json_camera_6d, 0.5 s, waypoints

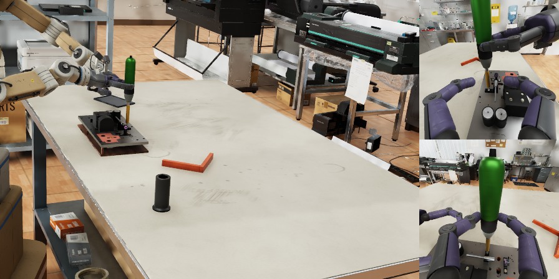R -272 -183 1989, 81 10 58, 53 32 -79, 27, tips 0 -22 145, 0 22 146. L -310 -158 2052, 50 48 -72, -85 11 -52, 47, tips 0 32 130, 0 -31 131. Base. Camera 1457, 8 -94 -33
{"right": {"position": [-0.272, -0.183, 1.989], "rotation": [0.268, -0.942, -0.202, 0.528, 0.318, -0.787], "gripper": 0.027, "thumb": [0.000, -0.022, 0.145], "index": [0.000, 0.022, 0.146]}, "left": {"position": [-0.310, -0.158, 2.052], "rotation": [0.171, -0.871, -0.460, -0.847, 0.109, -0.520], "gripper": 0.047, "thumb": [0.000, 0.032, 0.130], "index": [0.000, -0.031, 0.131]}, "base": [0.000, 0.000, 0.000]}

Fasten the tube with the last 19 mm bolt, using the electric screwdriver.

{"right": {"position": [-0.273, -0.175, 1.990], "rotation": [0.267, -0.942, -0.202, 0.528, 0.319, -0.787], "gripper": 0.012, "thumb": [0.000, 0.005, 0.133], "index": [0.000, -0.018, 0.124]}, "left": {"position": [-0.310, -0.158, 2.052], "rotation": [0.171, -0.871, -0.460, -0.847, 0.109, -0.520], "gripper": 0.047, "thumb": [0.000, 0.032, 0.130], "index": [0.000, -0.031, 0.131]}, "base": [0.000, 0.000, 0.000]}
